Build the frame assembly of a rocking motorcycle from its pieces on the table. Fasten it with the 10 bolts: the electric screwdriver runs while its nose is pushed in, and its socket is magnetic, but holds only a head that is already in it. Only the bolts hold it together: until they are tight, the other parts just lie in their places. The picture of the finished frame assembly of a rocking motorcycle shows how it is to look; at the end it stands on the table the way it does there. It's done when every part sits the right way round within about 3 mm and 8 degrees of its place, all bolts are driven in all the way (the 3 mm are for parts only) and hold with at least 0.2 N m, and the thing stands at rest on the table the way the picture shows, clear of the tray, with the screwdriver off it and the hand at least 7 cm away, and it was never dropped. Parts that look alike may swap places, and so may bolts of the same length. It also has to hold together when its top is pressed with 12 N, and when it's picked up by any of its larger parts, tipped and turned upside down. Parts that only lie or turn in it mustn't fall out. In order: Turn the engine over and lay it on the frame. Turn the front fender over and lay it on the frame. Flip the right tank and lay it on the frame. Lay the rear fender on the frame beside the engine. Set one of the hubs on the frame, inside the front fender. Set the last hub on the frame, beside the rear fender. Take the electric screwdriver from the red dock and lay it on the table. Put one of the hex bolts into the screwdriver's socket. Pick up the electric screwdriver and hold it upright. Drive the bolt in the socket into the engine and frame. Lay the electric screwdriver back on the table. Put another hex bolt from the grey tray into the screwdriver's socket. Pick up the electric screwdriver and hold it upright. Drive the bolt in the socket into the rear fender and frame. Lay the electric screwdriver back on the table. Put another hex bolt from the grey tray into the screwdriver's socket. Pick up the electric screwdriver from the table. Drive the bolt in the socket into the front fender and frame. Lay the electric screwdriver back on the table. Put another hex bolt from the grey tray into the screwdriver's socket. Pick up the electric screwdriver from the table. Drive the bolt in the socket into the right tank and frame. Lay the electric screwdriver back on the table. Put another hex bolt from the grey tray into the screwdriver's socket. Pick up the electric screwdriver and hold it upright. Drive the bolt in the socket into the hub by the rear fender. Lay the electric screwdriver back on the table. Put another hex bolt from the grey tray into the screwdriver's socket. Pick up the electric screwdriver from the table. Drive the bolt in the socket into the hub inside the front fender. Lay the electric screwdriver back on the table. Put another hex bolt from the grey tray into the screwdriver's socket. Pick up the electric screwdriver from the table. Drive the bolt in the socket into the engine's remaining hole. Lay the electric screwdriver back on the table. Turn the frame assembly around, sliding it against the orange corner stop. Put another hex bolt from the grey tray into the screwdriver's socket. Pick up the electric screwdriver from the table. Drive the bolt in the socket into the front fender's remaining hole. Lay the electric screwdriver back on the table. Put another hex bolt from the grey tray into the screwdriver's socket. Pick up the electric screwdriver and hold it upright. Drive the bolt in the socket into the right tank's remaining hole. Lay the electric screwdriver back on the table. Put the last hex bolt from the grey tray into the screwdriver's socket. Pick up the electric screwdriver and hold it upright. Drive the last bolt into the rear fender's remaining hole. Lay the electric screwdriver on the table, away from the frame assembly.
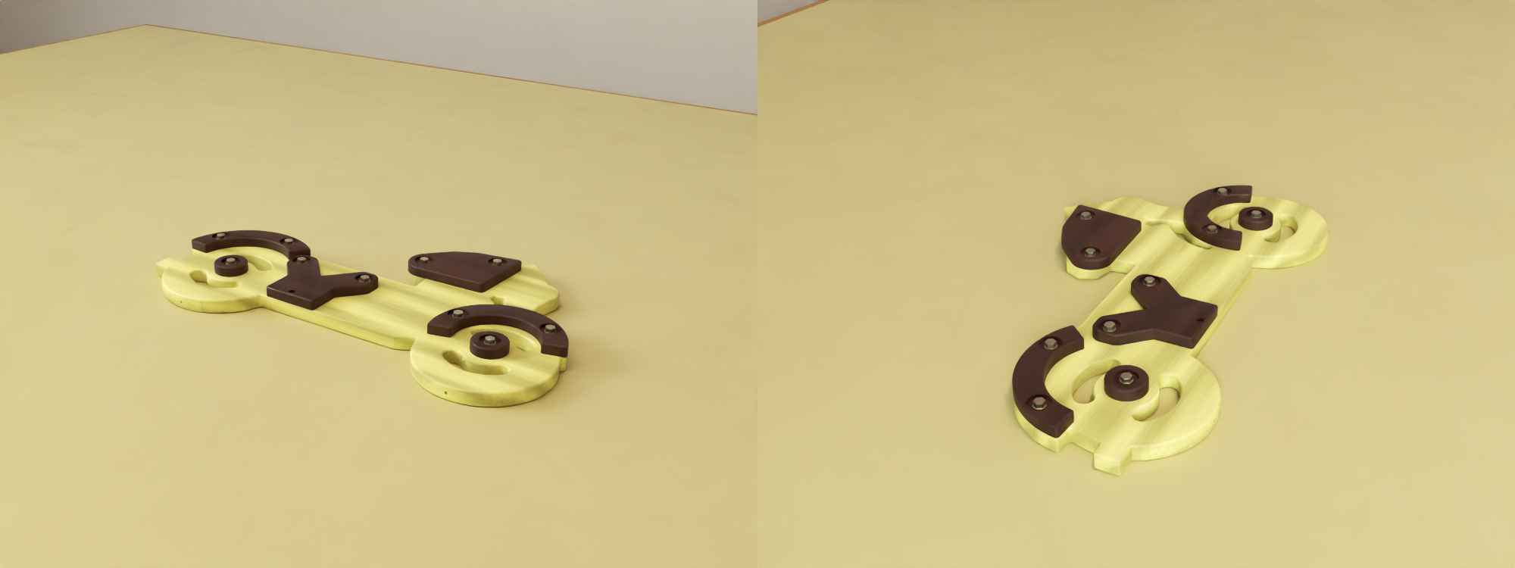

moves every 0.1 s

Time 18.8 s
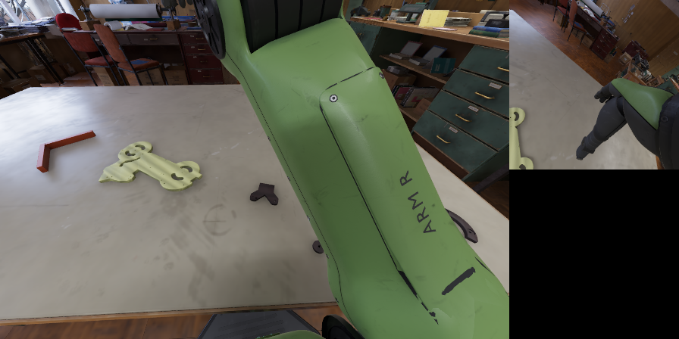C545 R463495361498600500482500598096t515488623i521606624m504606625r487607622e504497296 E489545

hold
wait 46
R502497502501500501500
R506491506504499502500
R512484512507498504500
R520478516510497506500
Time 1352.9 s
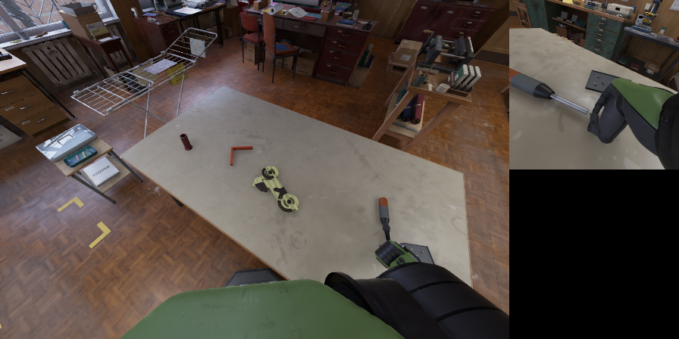C554 R638686289508593537596503473000t518541606i519554608m507544564r490542557e611598220 E495554

hold
hold
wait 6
Ri501496497
hold
hold
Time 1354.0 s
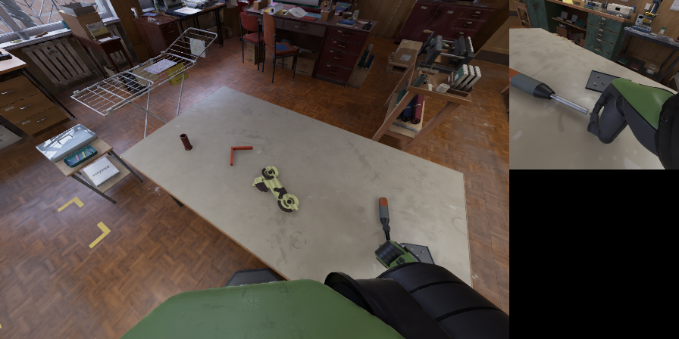C554 R638686289508593537596503473000t518541606i519553607m507544564r490542557e611598220 E495554

hold
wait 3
Rt499503499
hold
hold
hold
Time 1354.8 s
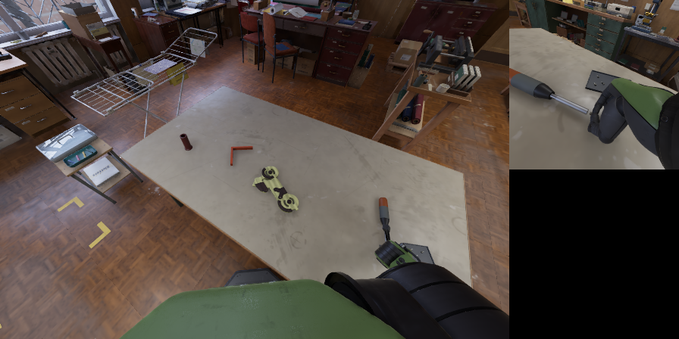C554 R638686289508593537596503473000t518541606i519554607m507544564r490542557e611598220 E495554

hold
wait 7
R500500501499500499500
R500500501498500499500
R500500501497500499500
R500500500497499499500
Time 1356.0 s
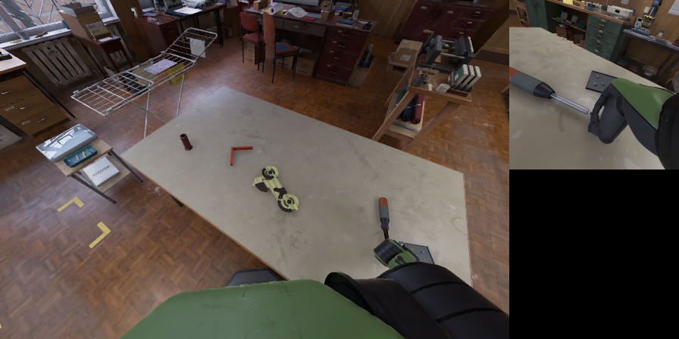C554 R638686289509593534596501473000t518541606i519554607m507544564r490542557e610599220 E495554

R500499500498499499500
R501499500498500499500
R501499501498500499500
R500500501497499499500
R500500501497499499500
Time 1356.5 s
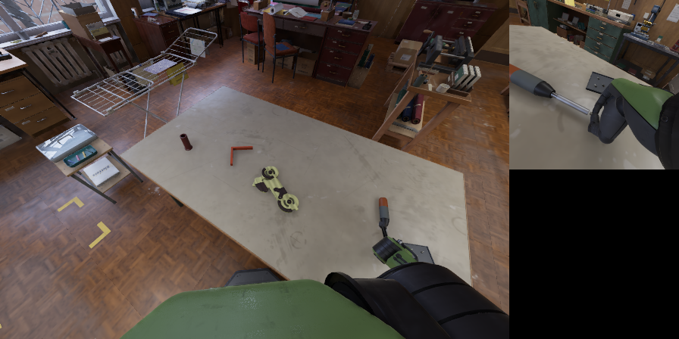C554 R639686289510595530597498474000t518541606i519554607m507544564r490542557e610600221 E495554

R500500501
R500500502
R501500503
R501500503
R501500503
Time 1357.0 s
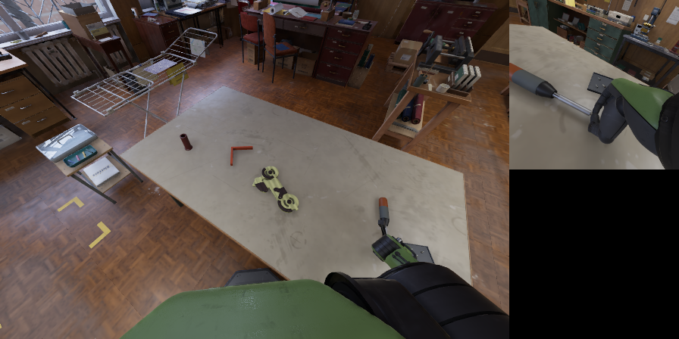C554 R639686290511595529597497474000t518541606i519554607m507544564r490542557e609601222 E495554

hold
hold
Rt501503499
hold
hold
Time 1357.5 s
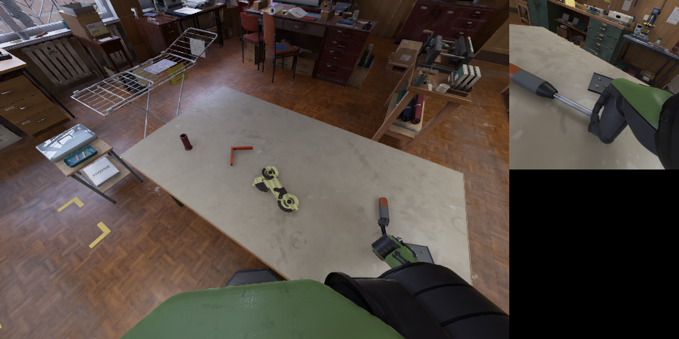C554 R639686291511595529597497474000t518541606i519554607m507544564r490542557e609601222 E495554

hold
hold
hold
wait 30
Rt500502499i500497498
Rt500501500i500499500
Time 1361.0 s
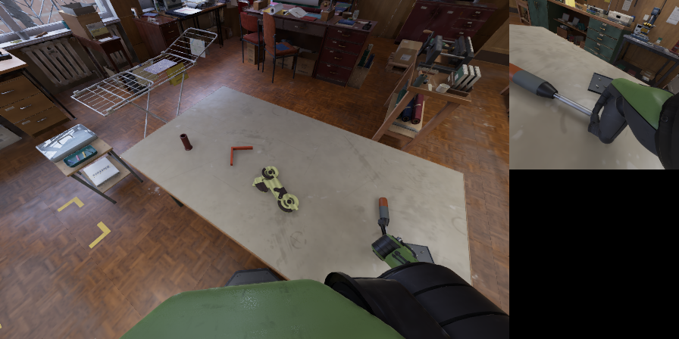C554 R639686291511595529597497474000t518541606i519554607m507544564r490542557e609601222 E495554

R499500500t500499500i500501500
Rt500498500i500502500
Rt500496500i500504500
Rt500494500i499506500m500500501r500500501
Rt500493501i499506500m500499505r500499504
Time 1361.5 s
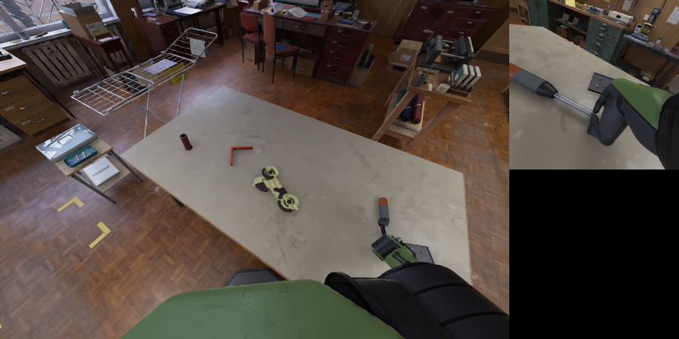C554 R639686291510595529597497474001t518536606i518559607m506544565r490542558e609601222 E495554

Rm500500506r500498506
Rt500497500m500500506r500498506
Rm500500505r500499504
R500498500
R500493500500500499500r500500501
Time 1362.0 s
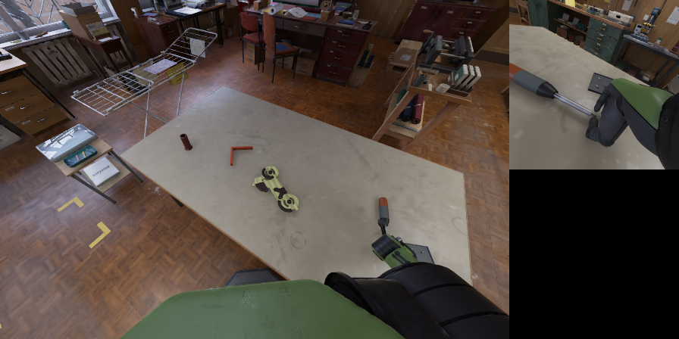C554 R639686291511595529597497474006t518532606i518562608m507543573r490540565e609601222 E495554

R500487500500499498500m500500501r500500501
R500479500499498496500
R500474500499497495500
R500472500497496494500
R500476500496496494500
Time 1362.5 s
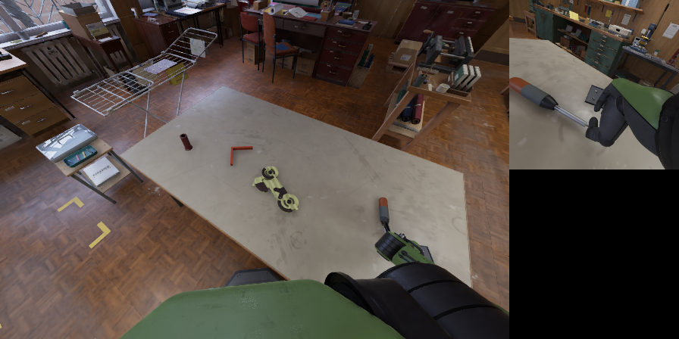C554 R639674290517595527597488479006t518532606i518562608m507543574r490540566e615592222 E495554

R500485500
hold
R500499500
R499500500500500500500
hold
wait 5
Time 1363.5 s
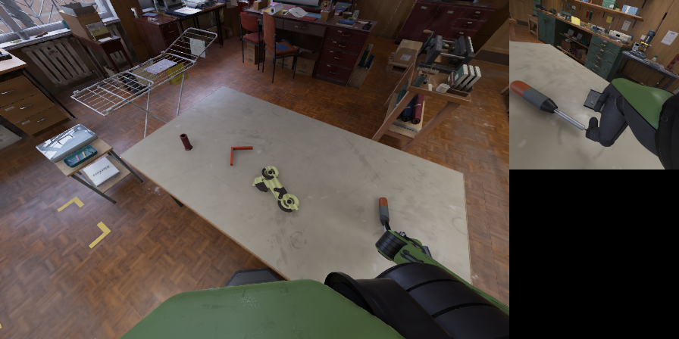C554 R639672290519595526597486481006t518532606i518562608m507543574r490540566e617590223 E495554

hold
hold
hold
hold
hold
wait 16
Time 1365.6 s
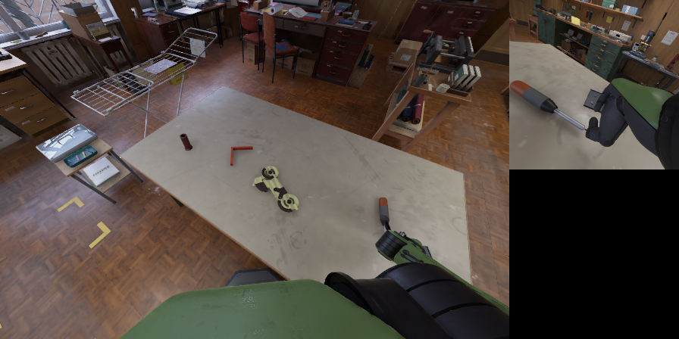C554 R639672290519595526597486481006t518532606i518562608m507543574r490540566e617590223 E495554

hold
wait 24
Rt500499502i500502503m500500502
Rt500492510i498512512m499499512
Rt501479517i499526517m498513534
Rt500467515i503537512m499543546
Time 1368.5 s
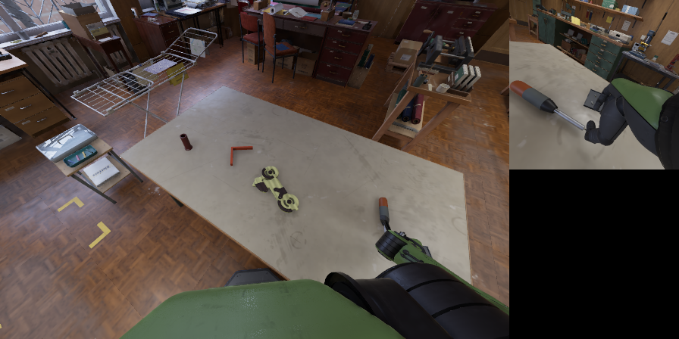C554 R639672290519595526597486481022t518523617i516576621m506543589r490540566e617590223 E495554

Rt499468507i505527504m499554536
Rt498477500i506513500m501548516
Rt498488498i504505499m502526502
Rt498495499i503503499m501512499
hold
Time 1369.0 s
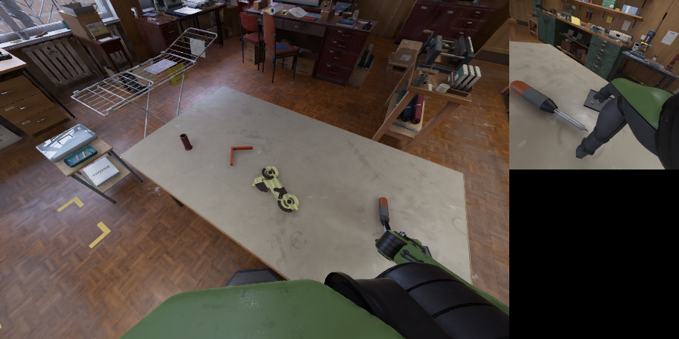C554 R639672290519595526597486481096t516488623i523602625m506605625r490540566e617590223 E495554

hold
hold
hold
hold
hold
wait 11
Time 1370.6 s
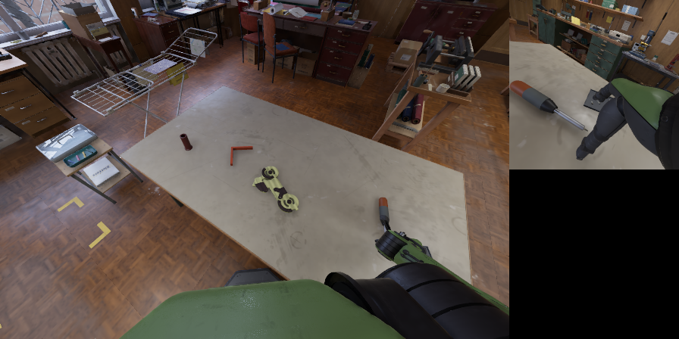C554 R639672290519595526597486481096t515488623i524601626m506606625r490540566e617590223 E495554

hold
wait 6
R502500502t500504501i500499499m500495500
R509499508499501498500t500511501i500491499m500487500
R517499517498503496500t500512501i500492499m500487500
R526498526497505495500t500513500i500494498m500487500
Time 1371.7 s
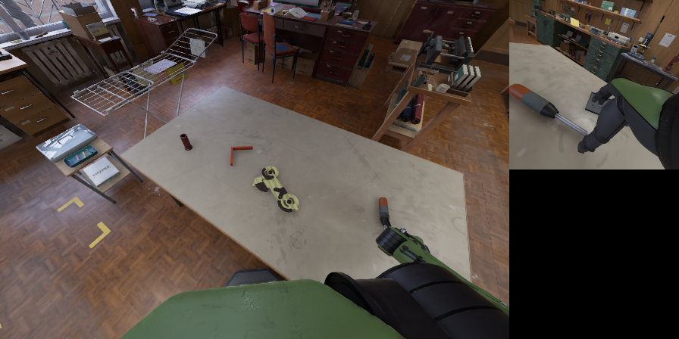C554 R643671294522594525596483479081t515498624i523592626m506595625r490540566e616593226 E495554

R532497533495507496500t500512500i500491499m500487500
R531497536494508498500t500505500i500498500m500497500
R526497537493509501500t500506500i500495500m500497500r500500499
R517497537492509504500t500507500i500495500m500497500r500500497
R508498537492508508500t500507500i500494500
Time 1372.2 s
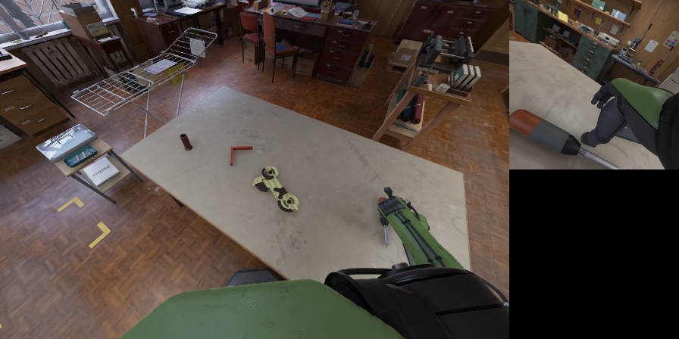C554 R656671312525596510592480467060t515510624i523585625m506585625r490540565e608605247 E495554

R498503538492506512500t500506500i500495500m500496500r500500497
R491509537494503514500t500506500i500495500m500495500r500500497
R489518528497500513500t500498500i500499500m501499500r500500503
R491524518500499510500i500501500
R495524508501499506500
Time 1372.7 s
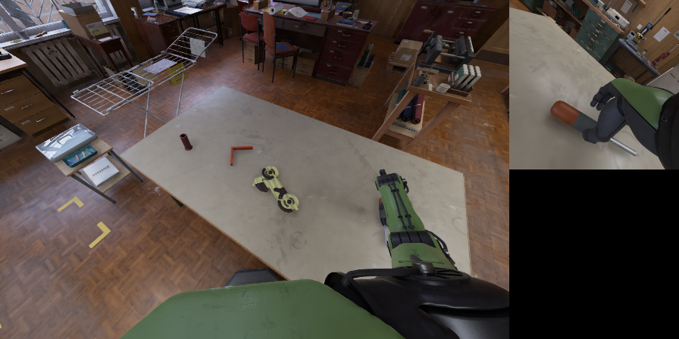C554 R653678327504600500593497464051t515514624i523580625m506581625r490540565e597608272 E495554

R499518502502499503500
R500510500
R500503500501500500500
R500500500
hold
hold
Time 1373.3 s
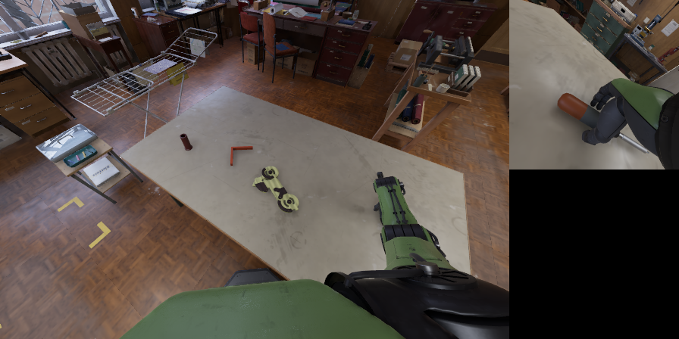C554 R652683328501600502594500465054t515513624i523581625m507581625r490540566e595608275 E495554

hold
Rt500502500i500498500m500499500
Rt500505500i500495500m500495500
Rt500505500
Rt500505500i500495500m500495500
Rt500504500i500496500m500496500
Rt500504500i500496500m500496500
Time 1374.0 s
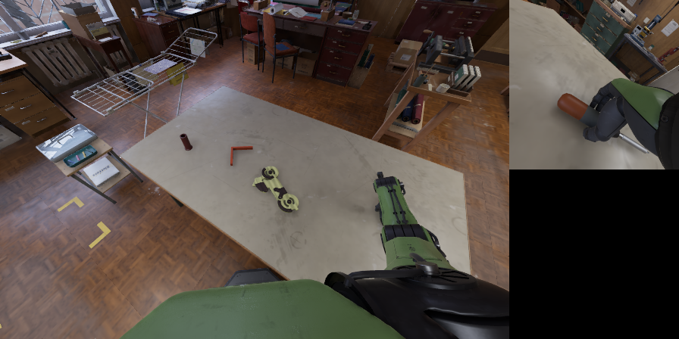C554 R652683328501600502594500465041t515519624i523574625m507575625r490540566e595608275 E495554

Rt500504500i500496500m500496500
Rt500504500i500496500m500496500
Rt500504500i500499500m500496500
Rt500504500i500501500m500496500
Rt500501500i500499500m499500500
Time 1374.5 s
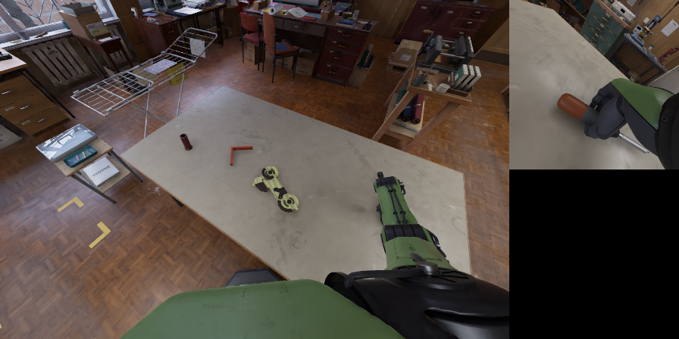C554 R652683328501600502594500465033t515523625i524571625m507571625r490540566e596608275 E495554

Rt501512497i499493499m499494498r500500499
Rt502523493i499488497m499489496r500500497
Rt502529490i499485496m500485494
Rr500500497
Ri498485496m499484494r500500497
